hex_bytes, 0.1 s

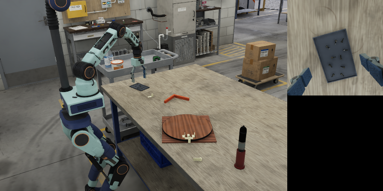R -86 800 2094, 0 100 0, -75 0 -66, 112. Base. Camera 1635, -3 41 91, 100 6 0

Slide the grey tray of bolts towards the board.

7F880A85A8008008002F6800800800
